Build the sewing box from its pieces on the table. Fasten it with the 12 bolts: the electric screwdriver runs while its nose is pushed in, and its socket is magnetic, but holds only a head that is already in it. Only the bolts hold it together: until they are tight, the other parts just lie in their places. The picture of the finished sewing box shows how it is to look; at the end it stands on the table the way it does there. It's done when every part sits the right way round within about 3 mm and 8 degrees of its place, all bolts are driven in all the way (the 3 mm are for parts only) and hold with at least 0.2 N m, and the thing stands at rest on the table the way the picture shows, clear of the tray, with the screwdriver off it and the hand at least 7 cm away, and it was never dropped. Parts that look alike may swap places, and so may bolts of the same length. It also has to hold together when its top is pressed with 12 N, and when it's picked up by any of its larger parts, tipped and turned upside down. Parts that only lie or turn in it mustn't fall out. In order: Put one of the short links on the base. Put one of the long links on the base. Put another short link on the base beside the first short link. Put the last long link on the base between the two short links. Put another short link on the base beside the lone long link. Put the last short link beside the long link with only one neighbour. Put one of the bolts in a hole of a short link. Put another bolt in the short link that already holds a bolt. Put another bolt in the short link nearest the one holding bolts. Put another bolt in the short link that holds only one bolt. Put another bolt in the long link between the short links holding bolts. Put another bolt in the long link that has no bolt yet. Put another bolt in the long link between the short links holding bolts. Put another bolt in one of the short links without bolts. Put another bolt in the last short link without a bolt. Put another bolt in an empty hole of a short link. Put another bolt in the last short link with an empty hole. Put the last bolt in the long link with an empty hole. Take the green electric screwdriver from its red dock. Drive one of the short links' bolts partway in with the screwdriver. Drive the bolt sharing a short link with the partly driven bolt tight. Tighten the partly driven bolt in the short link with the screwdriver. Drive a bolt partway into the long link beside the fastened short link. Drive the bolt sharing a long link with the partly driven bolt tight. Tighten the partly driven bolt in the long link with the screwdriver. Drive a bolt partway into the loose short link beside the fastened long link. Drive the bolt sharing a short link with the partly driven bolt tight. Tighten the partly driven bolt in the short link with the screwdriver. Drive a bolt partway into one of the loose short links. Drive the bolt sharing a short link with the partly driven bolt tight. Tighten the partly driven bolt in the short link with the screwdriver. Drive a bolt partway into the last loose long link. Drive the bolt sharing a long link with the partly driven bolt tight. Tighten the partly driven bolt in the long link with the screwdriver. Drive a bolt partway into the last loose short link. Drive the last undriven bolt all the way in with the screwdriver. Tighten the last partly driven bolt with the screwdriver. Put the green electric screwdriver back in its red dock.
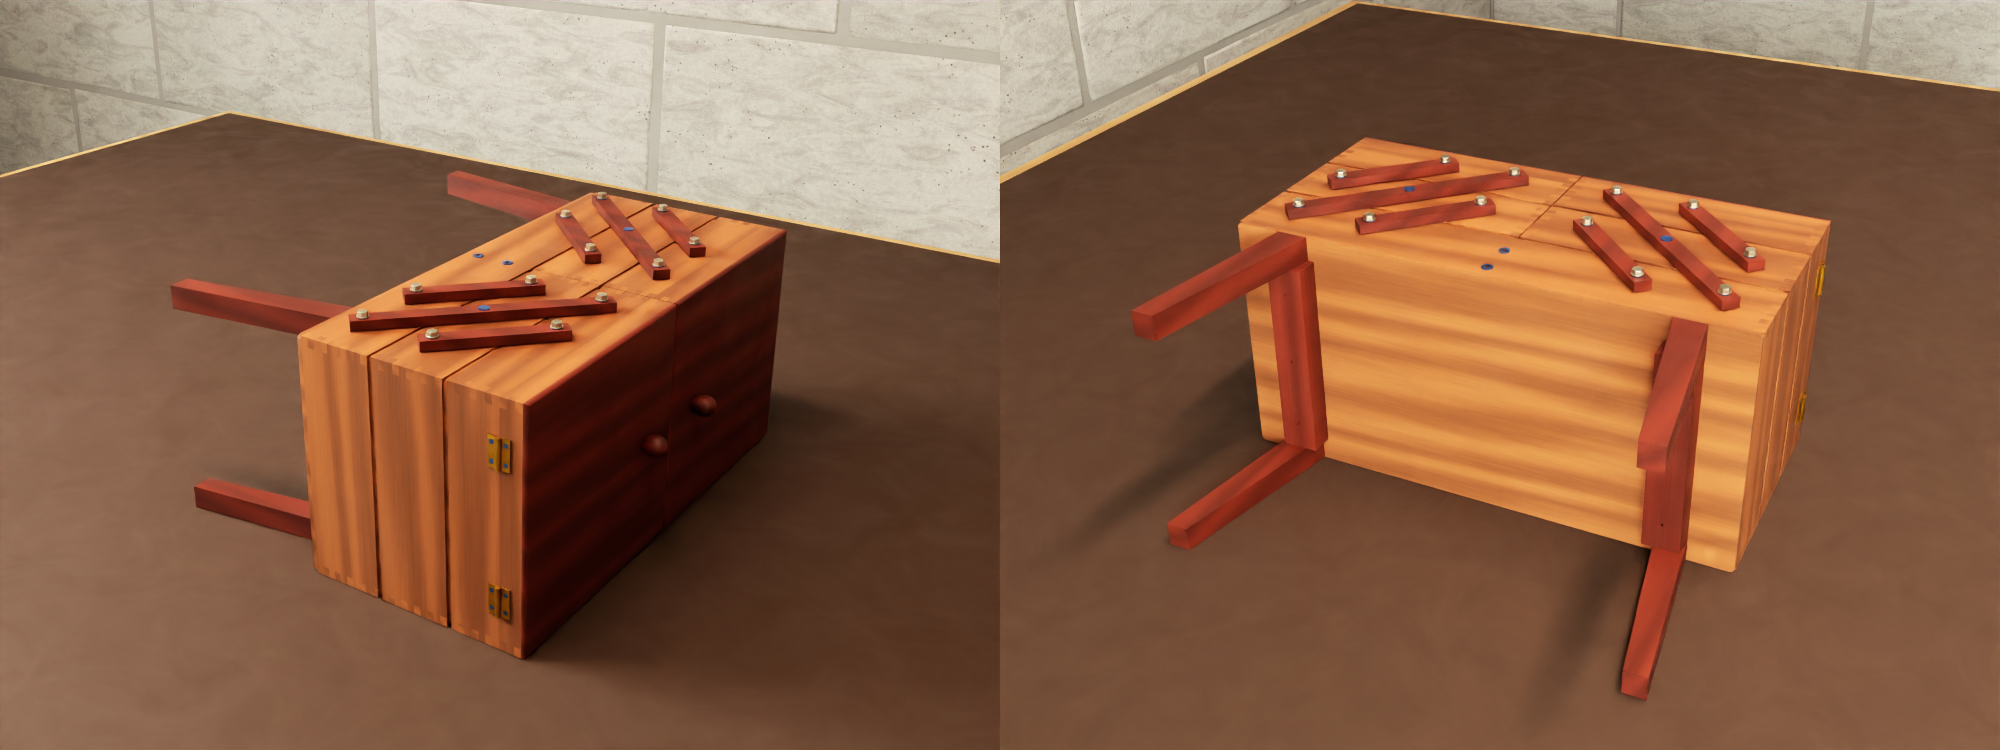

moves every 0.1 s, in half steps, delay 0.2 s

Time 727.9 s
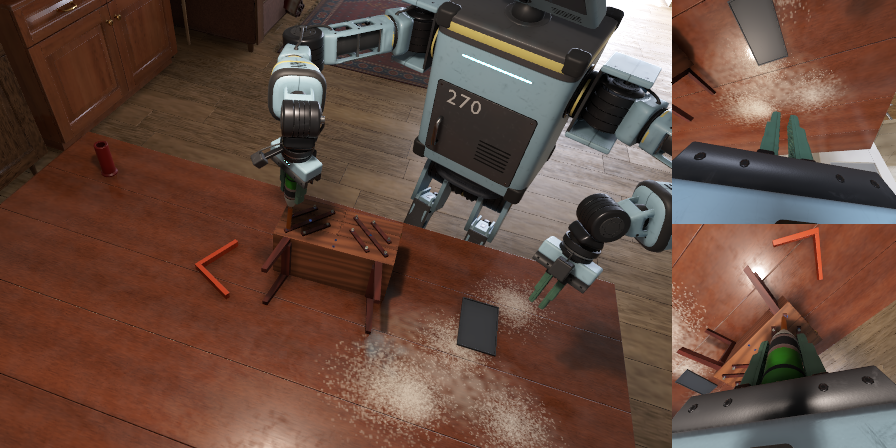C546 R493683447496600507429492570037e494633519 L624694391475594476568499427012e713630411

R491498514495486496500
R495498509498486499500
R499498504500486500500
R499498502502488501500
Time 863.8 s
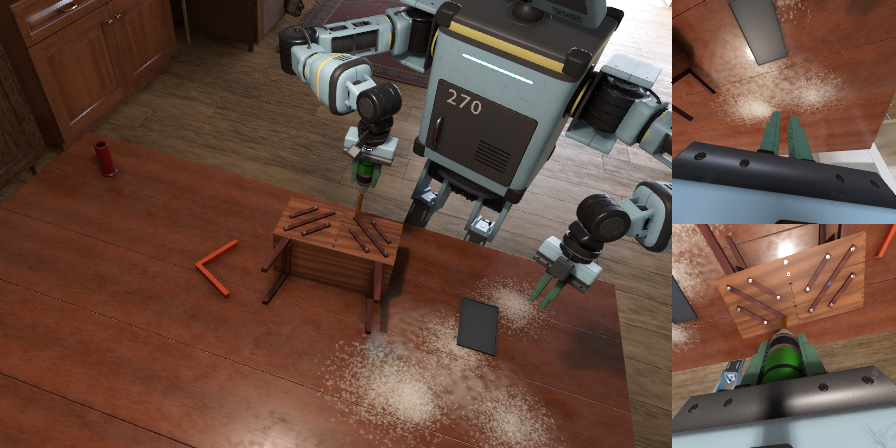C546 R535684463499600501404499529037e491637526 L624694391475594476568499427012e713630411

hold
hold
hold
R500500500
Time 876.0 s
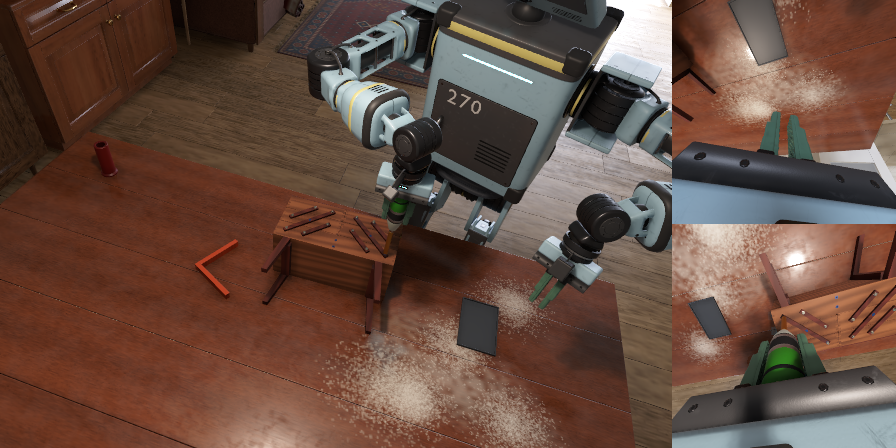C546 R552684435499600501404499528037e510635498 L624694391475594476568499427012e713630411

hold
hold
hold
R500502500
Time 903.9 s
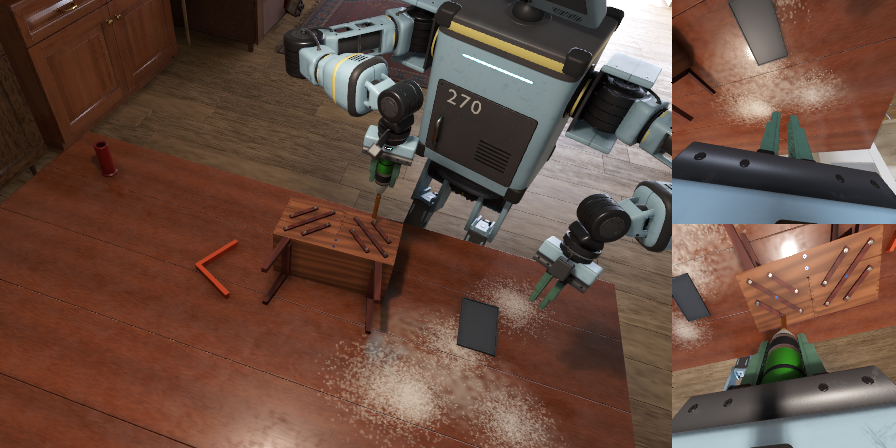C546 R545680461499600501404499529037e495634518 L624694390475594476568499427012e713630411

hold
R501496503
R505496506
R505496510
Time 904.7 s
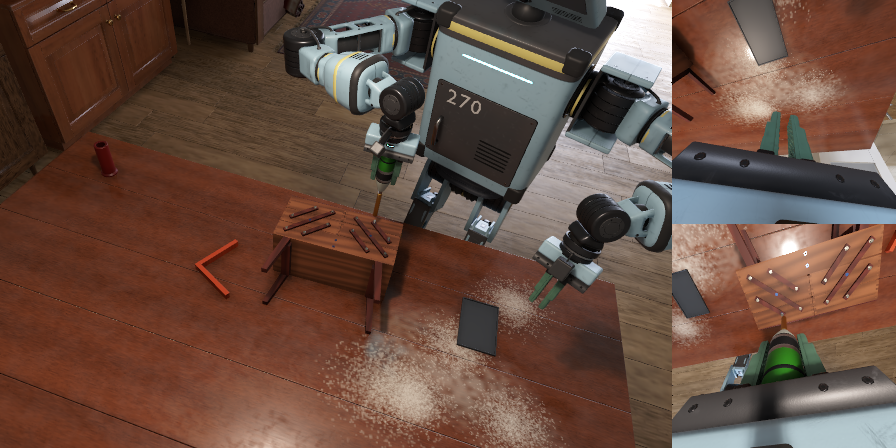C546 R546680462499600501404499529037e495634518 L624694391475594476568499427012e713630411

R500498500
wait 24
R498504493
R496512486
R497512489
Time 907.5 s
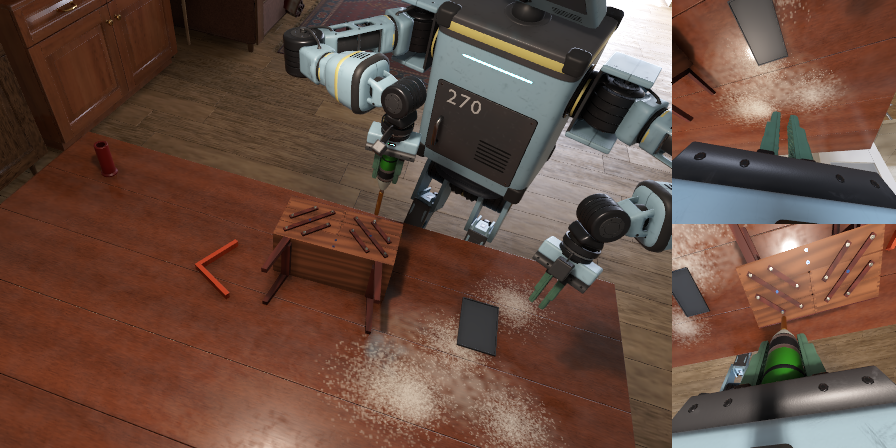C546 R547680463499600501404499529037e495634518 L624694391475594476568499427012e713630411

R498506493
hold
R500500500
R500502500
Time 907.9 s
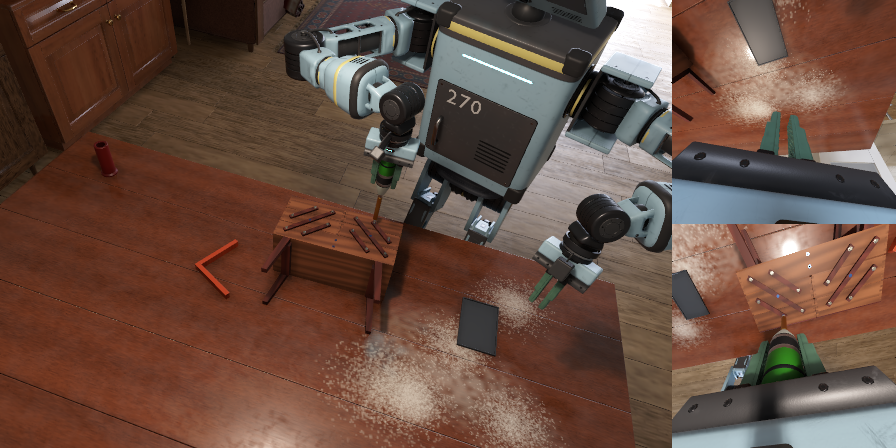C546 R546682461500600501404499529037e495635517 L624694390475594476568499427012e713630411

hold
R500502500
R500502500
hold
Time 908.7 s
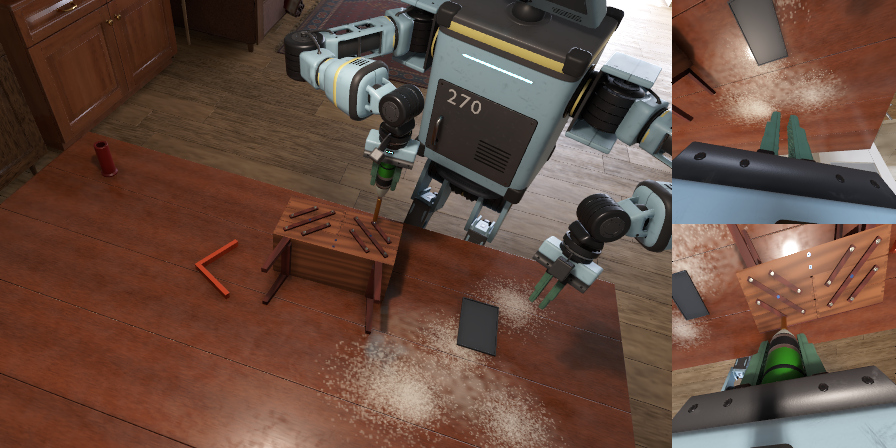C546 R547683461500600501404500528037e495636517 L624694391475594476568499427012e713630411

R501502509492432506500
R501502504492482504500
R499502502494546498500
R498502499495586494500
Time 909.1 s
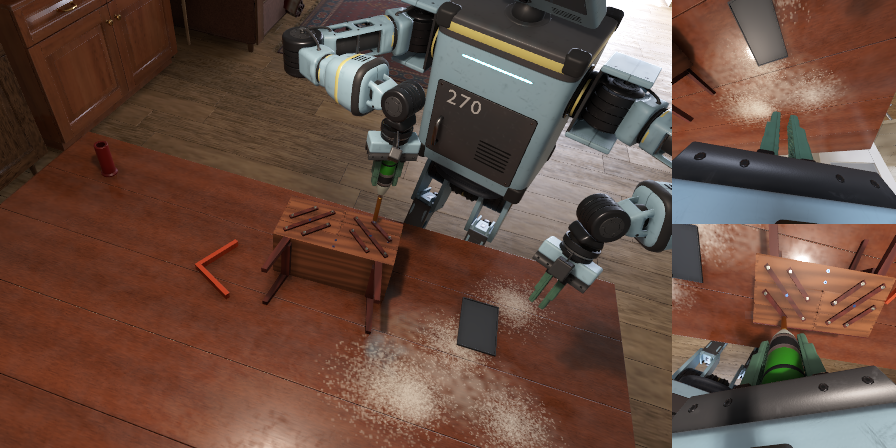C546 R547683463498600495402497483037e494635520 L624694391475594476568499427012e713630411

R499500497496602492500
R499502497498608493500
R500500500498604493500e502502501
R500500500499570496500
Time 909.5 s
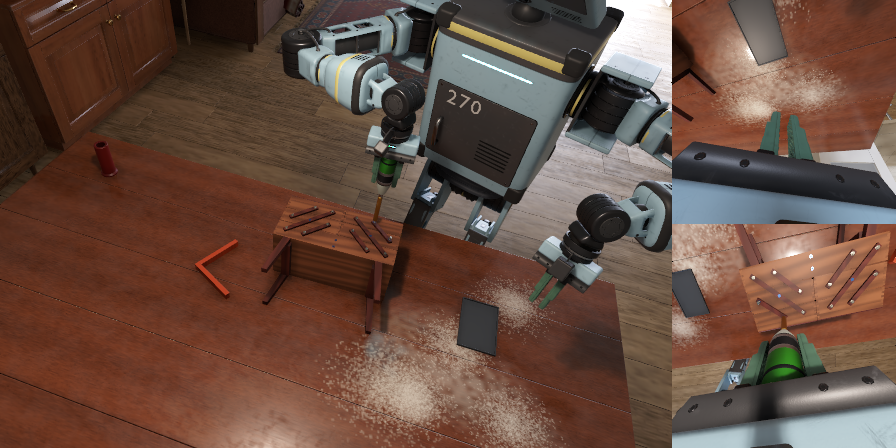C546 R547684463498600493406500534037e494636521 L624694391475594476568499427012e713630411

R500500500501528498500
R500498500500506500500
hold
hold
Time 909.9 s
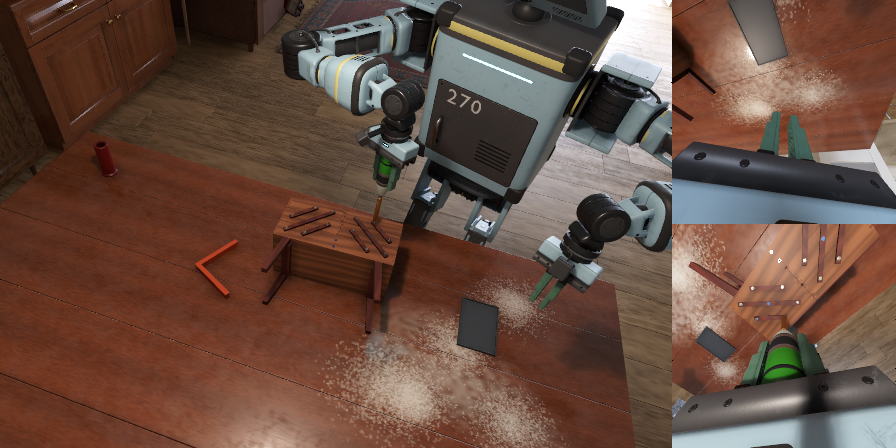C546 R547684463498600493435504576037e494637521 L624694391475594476568499427012e713630411

hold
hold
hold
R500500500502498501500
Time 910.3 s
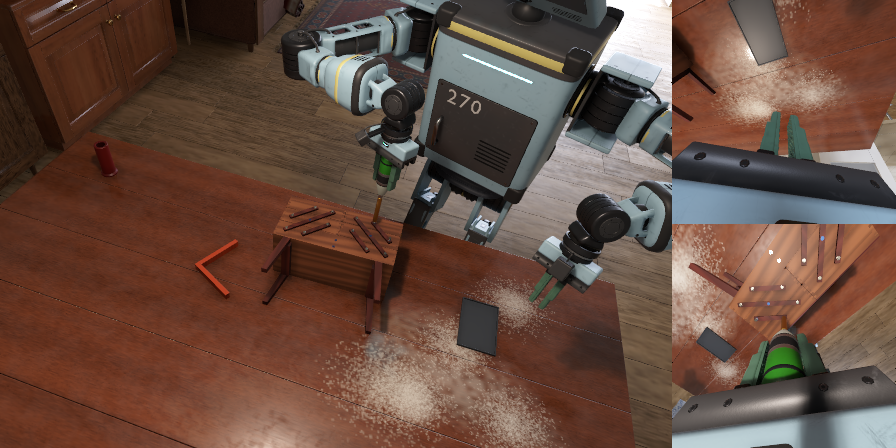C546 R547684463498600493435504576037e494637521 L624694391475594476568499427012e713630411

R499500496506490500500
R499500491511482499500
R497500489511478497500
R498500487509478497500
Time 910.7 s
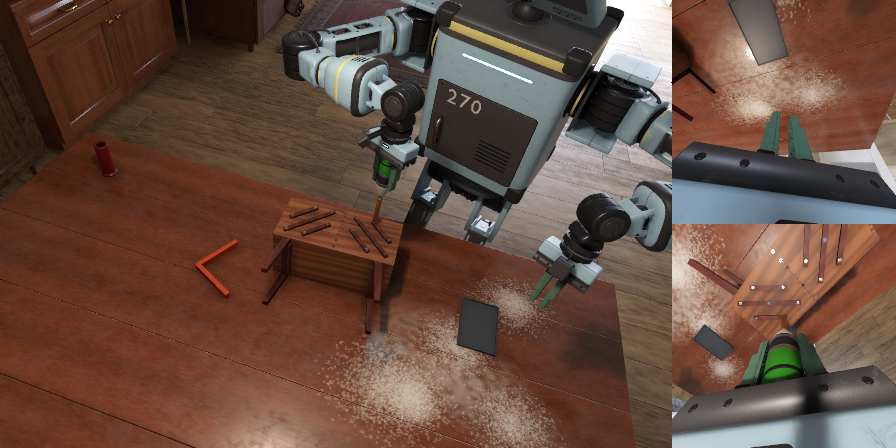C546 R547684462498600495431502573037e494637520 L624693391475594476568499427012e713630411

R499500491506478500500
R499500496502478501500
R503500499498480499500
R502500501498480499500
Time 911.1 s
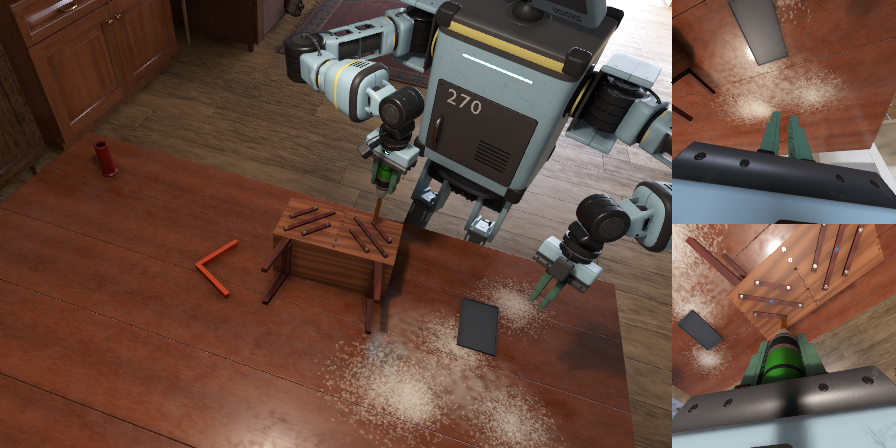C546 R546684460499600502420499560037e496636517 L624694391475594476568499427012e713630411

R501500503498478499500
R499500502500478500500
R497500501501478498500
R498500499500478500500
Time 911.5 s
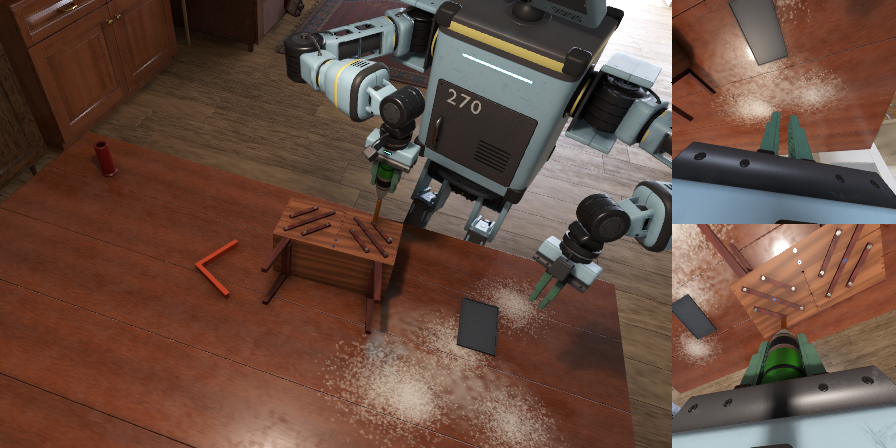C546 R547684460499600501412499547037e496636517 L624694391475594476568499427012e713630411

R500500500500480500500
R502500501500482500500
R500500500500488500500
hold
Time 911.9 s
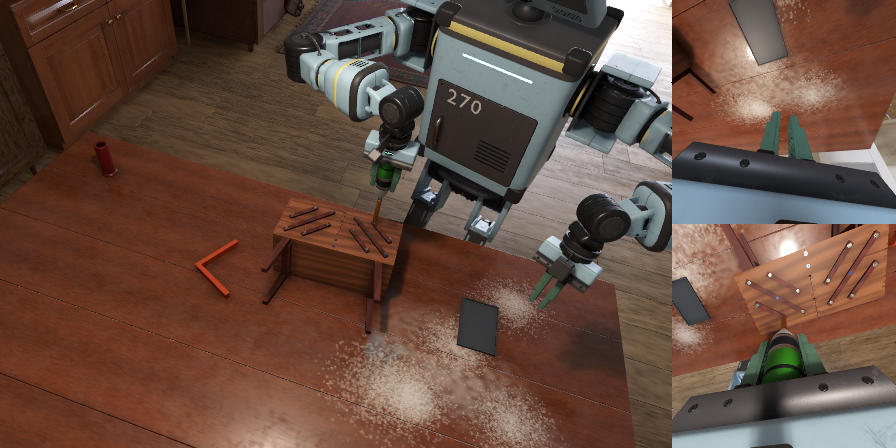C546 R546684460499600501405499532037e496637517 L624694391475594476568499427012e713630411

hold
hold
hold
hold
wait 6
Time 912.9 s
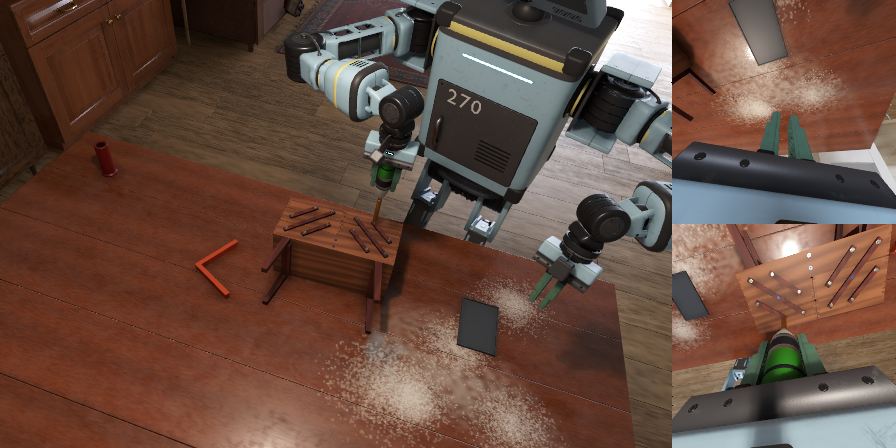C546 R546684460499600501404499529037e496637517 L624694391475594476568499427012e713630411

hold
R502504501
R502506501
R502508501
R500508500
hold
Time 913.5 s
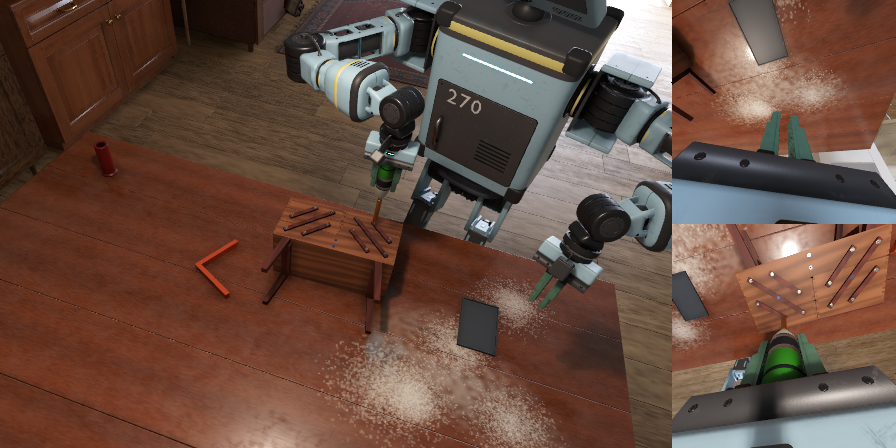C546 R546684460499600501404499529037e496637517 L624694391475594476568499427012e713630411

hold
R500506500
hold
hold
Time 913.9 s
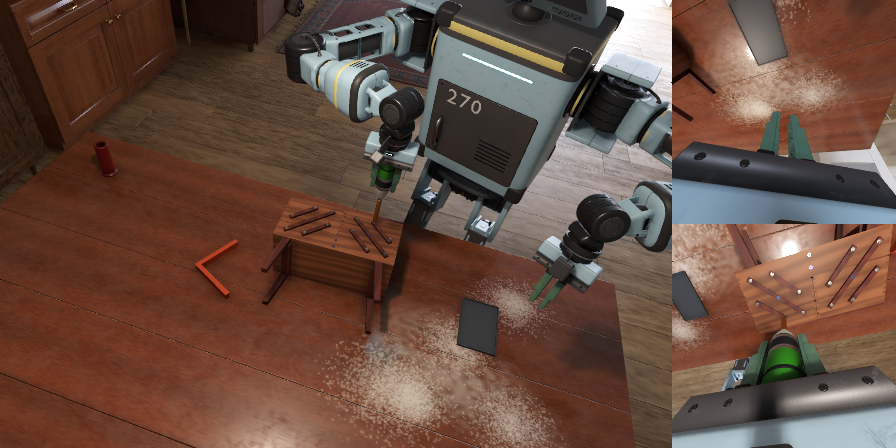C546 R546684460499600501404499529037e496637517 L624694391475594476568499427012e713630411

hold
R500506500
hold
hold
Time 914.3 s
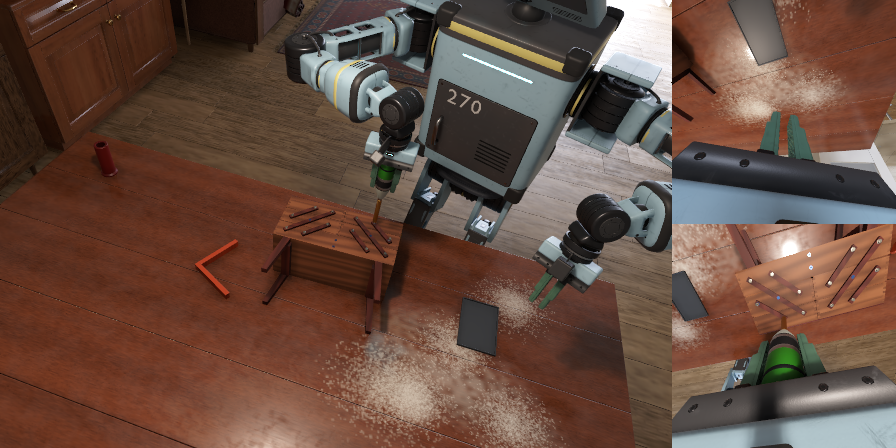C546 R546684460499600501404499529037e496637517 L624694391475594476568499427012e713630411

hold
hold
hold
hold
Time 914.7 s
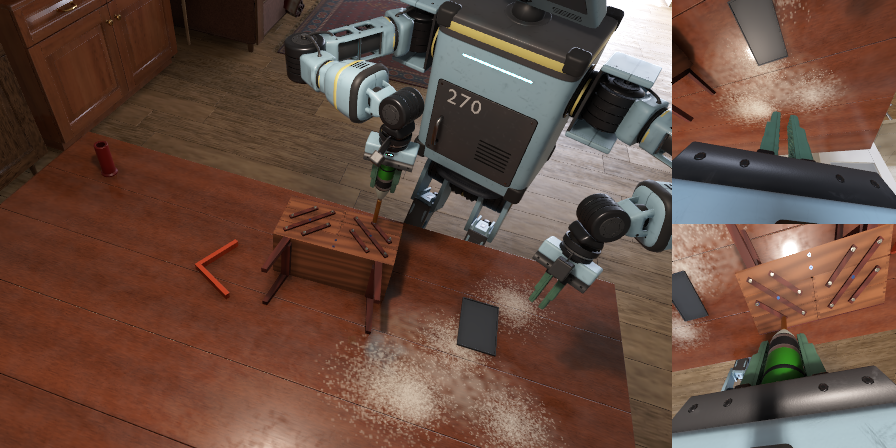C546 R546684460499600501404499529037e496637517 L624694391475594476568499427012e713630411

R498504499
R498500499
R498498499
R500498500
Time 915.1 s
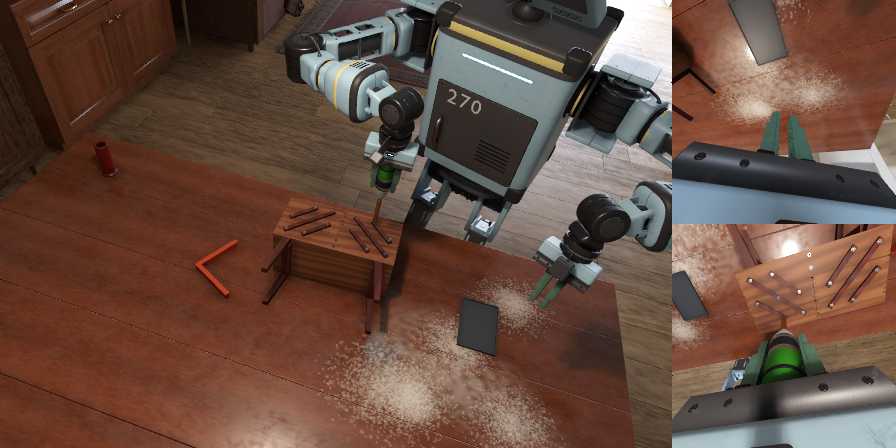C546 R546684460500600501404499529037e496637517 L624694391475594476568499427012e713630411

hold
hold
hold
hold
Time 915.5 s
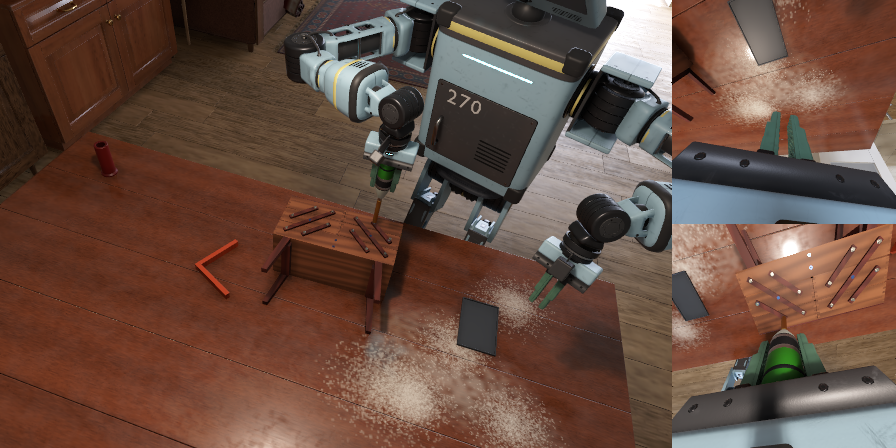C546 R546684460500600501404499529037e496637517 L624694391475594476568499427012e713630411

hold
hold
hold
hold
R500498500
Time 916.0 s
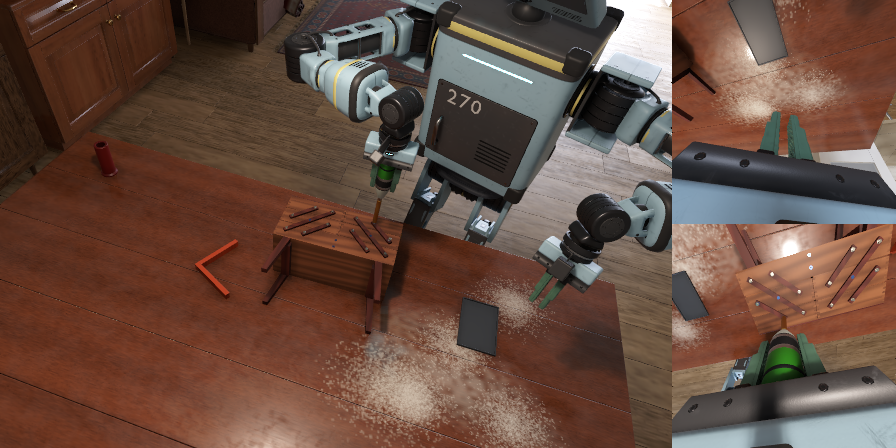C546 R546684460500600501404499529037e496637517 L624693391475594476568499427012e713630411

R500492500
R500484500
R501480498
R506484495
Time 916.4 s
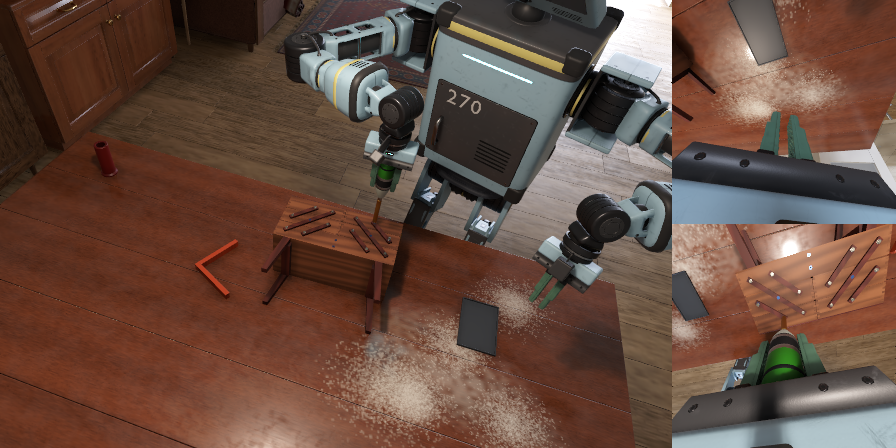C546 R546683460500600501404499529037e496637517 L624694390475594476568499427012e713630411

R514486483
R524486470
R534492458
R537498455
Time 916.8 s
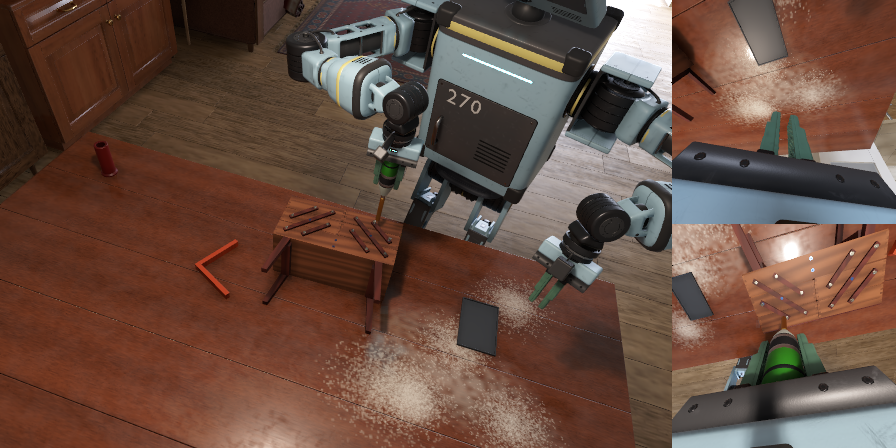C546 R548680458499600501404499529037e497635515 L624693391475594476568499427012e713630411

R528500465
R515498478
hold
R501498498
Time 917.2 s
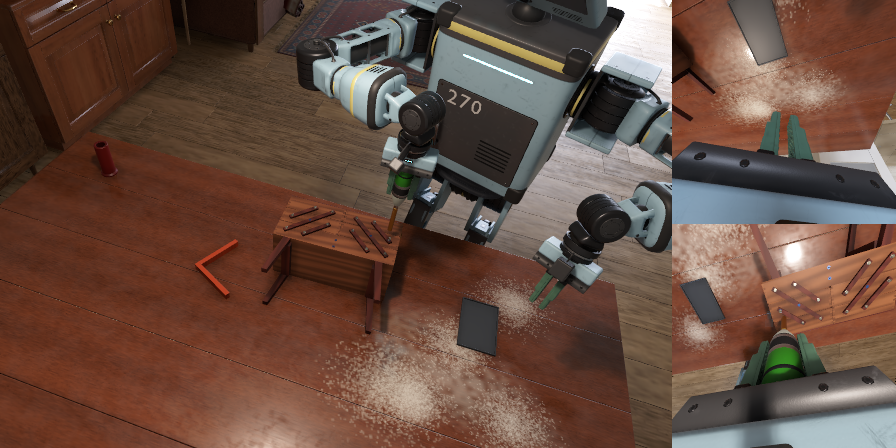C546 R555680450499600501404499529037e503634506 L624694390475594476568499427012e713630411

hold
hold
hold
hold
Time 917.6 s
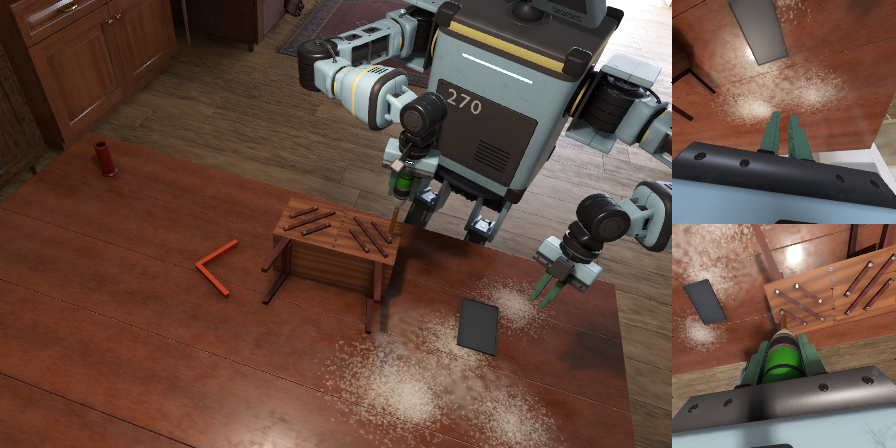C546 R555679449499600501404499529037e504634505 L624694391475594476568499427012e713630411

hold
hold
hold
hold
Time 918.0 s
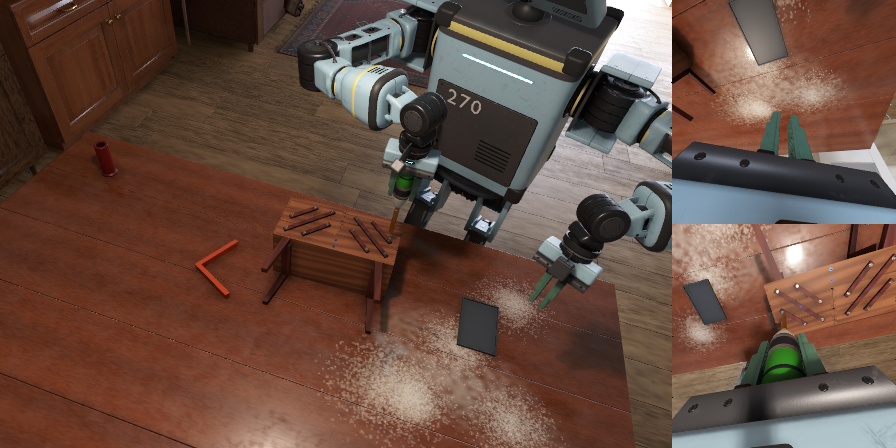C546 R555680449499600501404499529037e504634505 L624694391475594476568499427012e713630411

hold
hold
hold
hold
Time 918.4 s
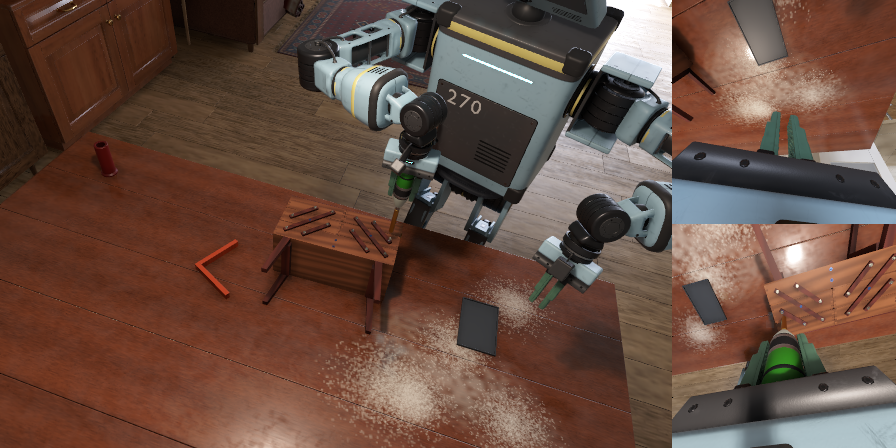C546 R555680449499600501404499529037e504634505 L624694391475594476568499427012e713630411

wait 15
R500506494
R500512487
R500512487
hold
R501502498
R502502501
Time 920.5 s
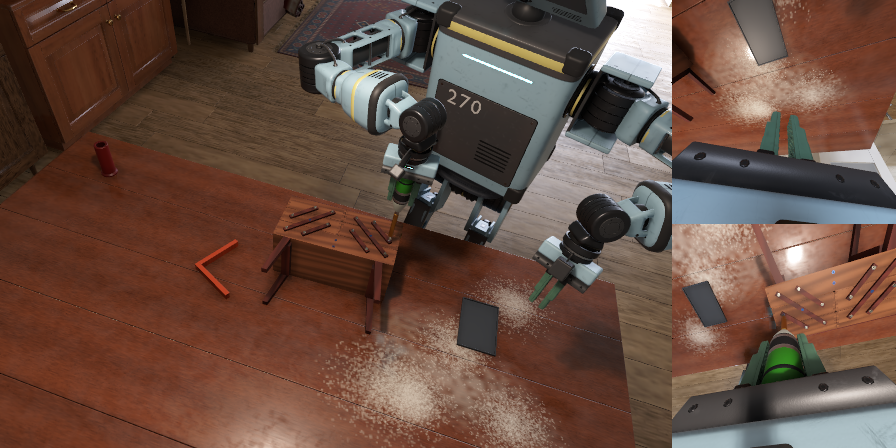C546 R555682447499600501404499529037e505635504 L624694390475594476568499427012e713630411

R502502501
R501502498
hold
R500502500
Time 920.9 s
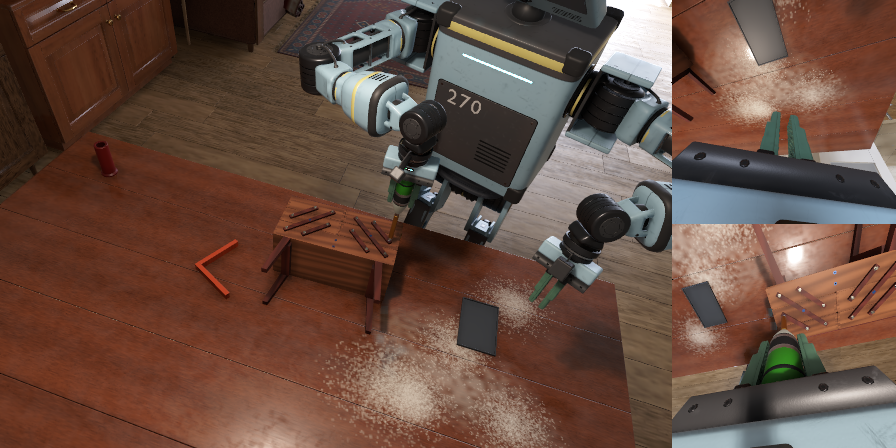C546 R555683447499600501404499529037e505636504 L624694391475594476568499427012e713630411

R499502502
R499502502500496500500
R506500502500472506500
R512500502500444513500
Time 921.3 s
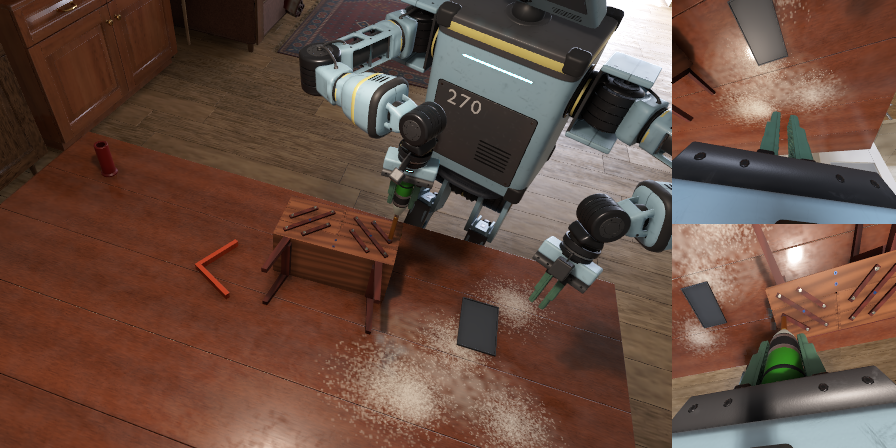C546 R555683447499600501404499529037e505636503 L624694391475594476568499427012e713630411

R515500500501430515500
R515500500501434515500
R512500502497488510500
R508498502492552504500
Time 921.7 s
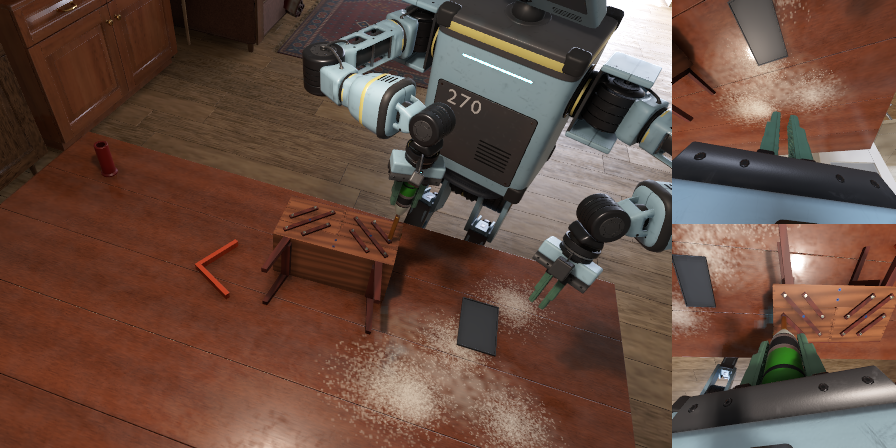C546 R557684447492600500401492494037e507634501 L624694391475594476568499427012e713630411

R504498501490588499500
R502498501489600496500e500502500
R500500500487604496500
R500500500488600498500
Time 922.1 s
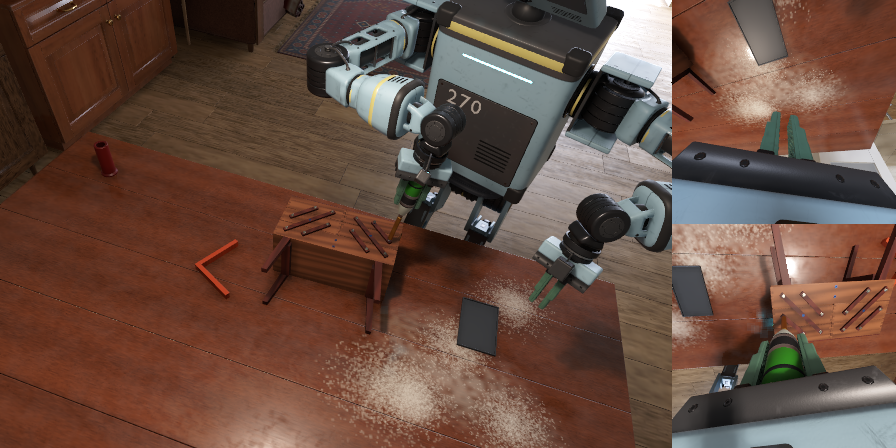C546 R559684447487599498402487517037e509634499 L624694391475594476568499427012e713630411

R500498500492566498500
R502498501496524499500
R502498501500504500500
hold
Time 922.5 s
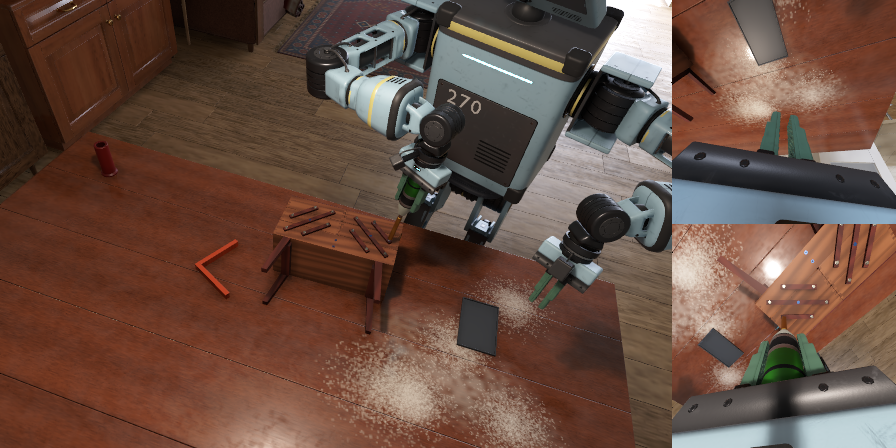C546 R559684447487599498434493575037e509635499 L624694391475594476568499427012e713630411

hold
R500498500
hold
hold
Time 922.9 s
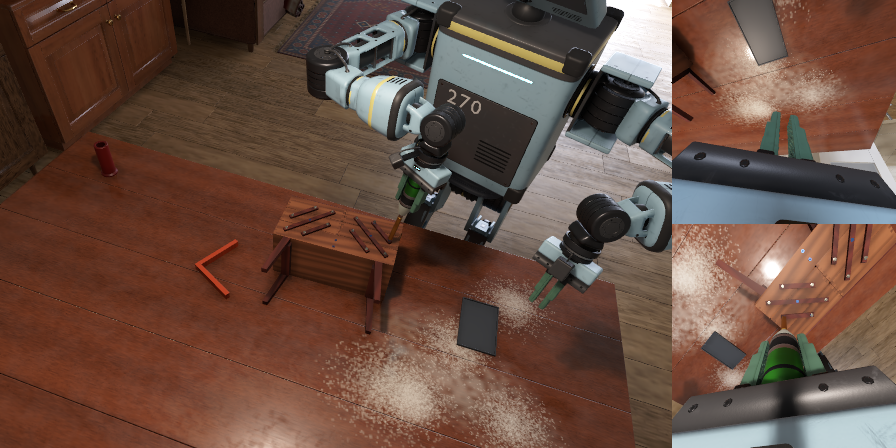C546 R559684447487599499436493576037e509635499 L624694390475594476568499427012e713630411

R498498499501500498500
R492498498501492492500
R484496497502482486500
R480496496504478482500
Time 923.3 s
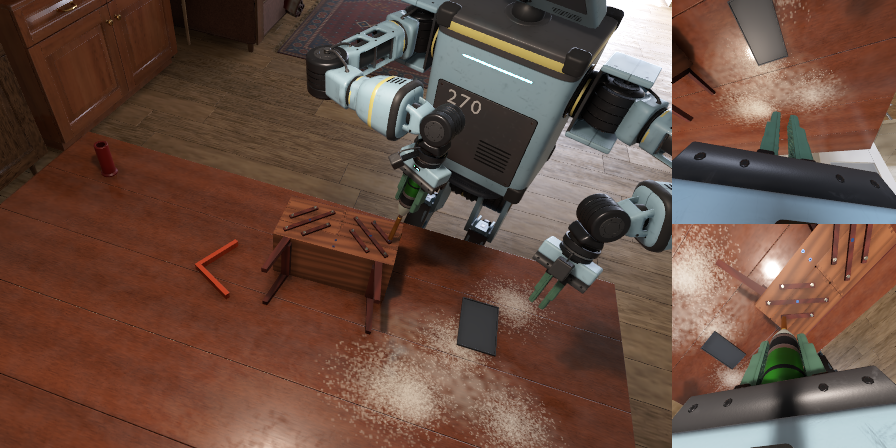C546 R559684447487599499436493576037e509635499 L624694390475594476568499427012e713630411

R480496496503478484500
R489498496502478492500
R497500497501480498500
R502500501500478500500
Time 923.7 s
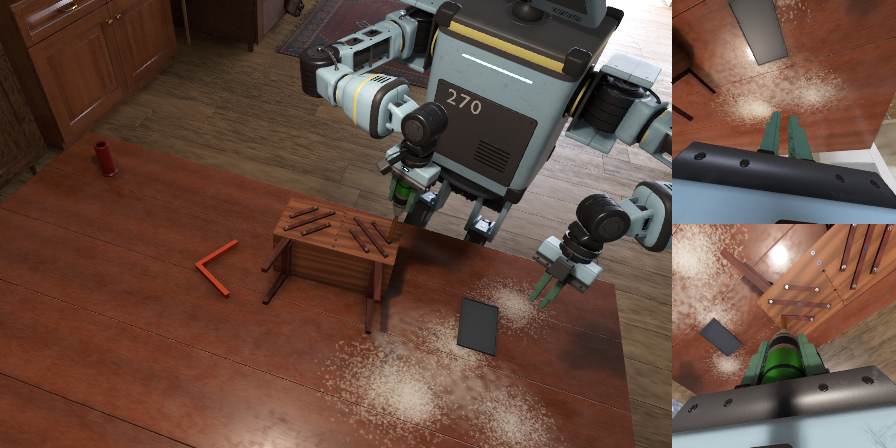C546 R555684446499600500425499566037e505637503 L624694391475594476568499427012e713630411

R503500503498478499500
R501498503498478499500
R499500502500478500500
R499500502500480500500
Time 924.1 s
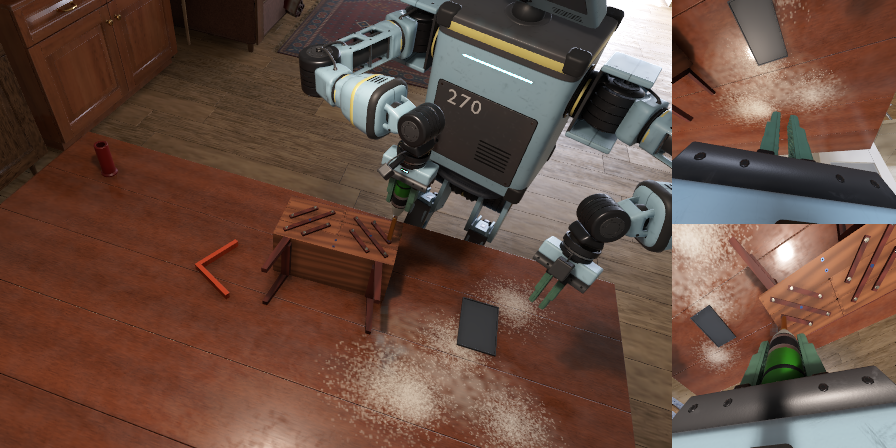C546 R555684446499600501415499552037e505637504 L624694390475594476568499427012e713630411

R498498499500480500500
R499500497501478498500
R501500498500480500500
R502500501500488500500
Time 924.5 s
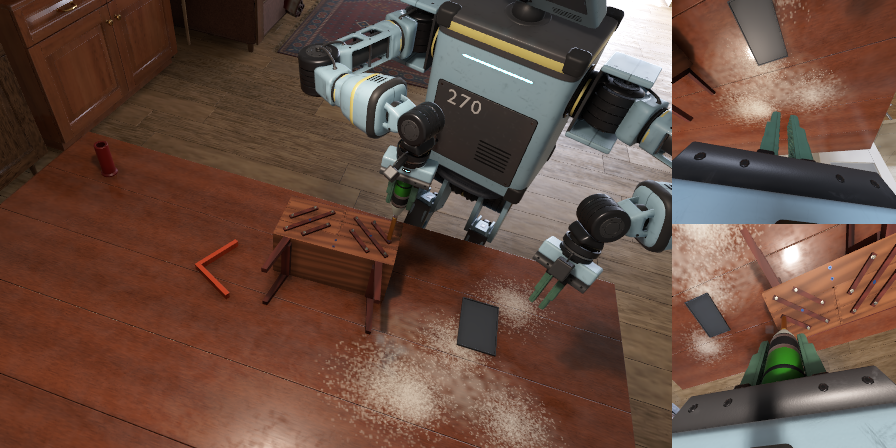C546 R555684446499600500407499538037e505637504 L624694391475594476568499427012e713630411

R500500500500496500500
R500500500
hold
hold
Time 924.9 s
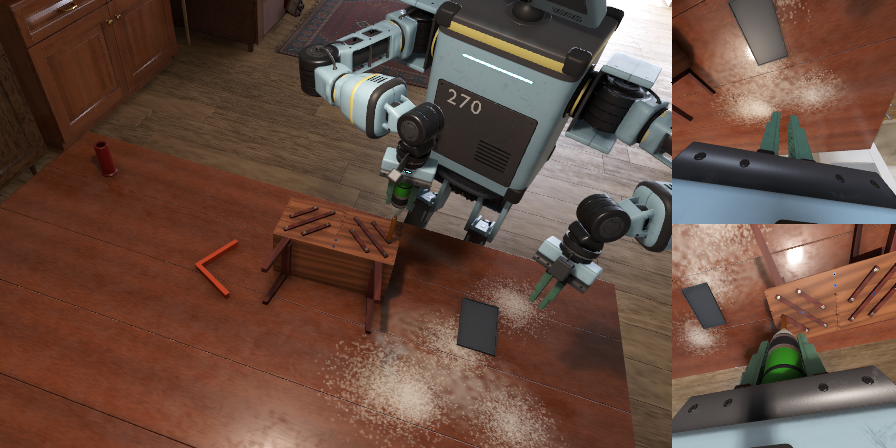C546 R555684446500600501404499529037e505637504 L624694391475594476568499427012e713630411

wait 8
R500502500
R500506500
R500508500
R500508500
hold
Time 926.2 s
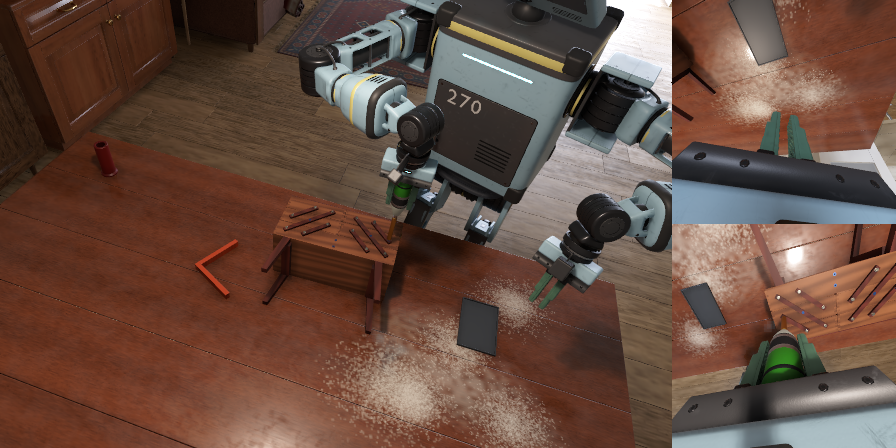C546 R555684446499600501404499529037e505637504 L624694391475594476568499427012e713630411

hold
R500506500
hold
hold
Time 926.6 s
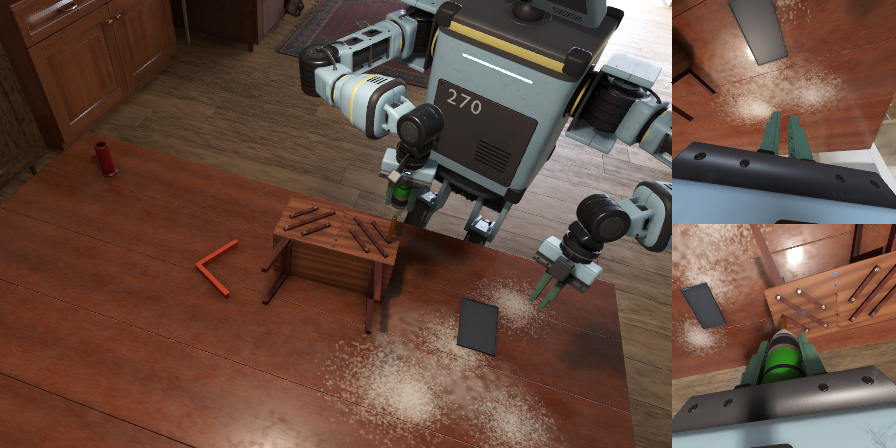C546 R555684446500600501404499529037e505637504 L624694391475594476568499427012e713630411

R500506500
hold
hold
hold
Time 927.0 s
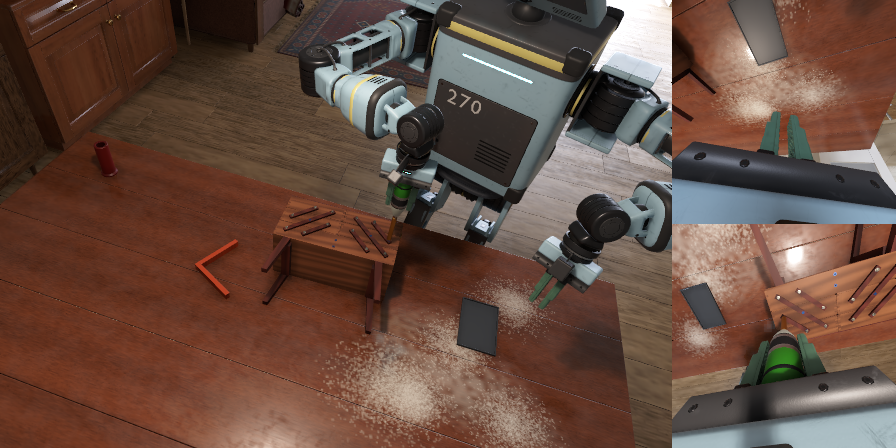C546 R555684446500600501404499529037e505637504 L624694391475594476568499427012e713630411

R500506500
hold
hold
hold
